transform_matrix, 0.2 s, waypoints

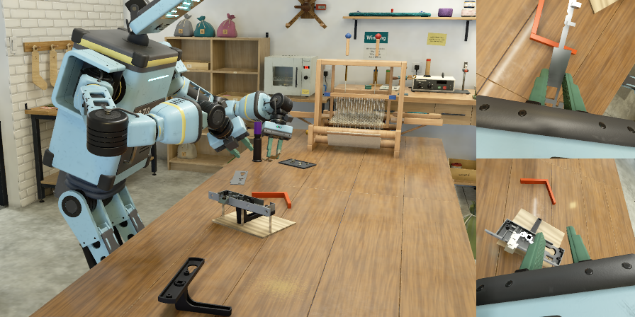R 458 -121 261, 30 72 -62, 85 9 52, 35. L 474 312 144, -5 -46 -89, -92 -32 22, 23. Base. Camera 823 -1683 637, -23 94 -24, 97 24 1
right matrix: -0.426 0.852 0.305 0.458 0.690 0.087 0.719 -0.121 0.586 0.516 -0.625 0.261; gripper: 0.035
left matrix: 0.388 -0.920 -0.052 0.474 -0.828 -0.323 -0.458 0.312 0.404 0.221 -0.888 0.144; gripper: 0.023
base: 0.000 0.000 0.000

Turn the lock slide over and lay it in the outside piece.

right matrix: -0.602 0.722 0.342 0.460 0.569 0.086 0.818 -0.077 0.561 0.687 -0.462 0.262
left matrix: 0.596 -0.800 -0.068 0.463 -0.663 -0.443 -0.603 0.270 0.452 0.405 -0.795 0.166; gripper: 0.000
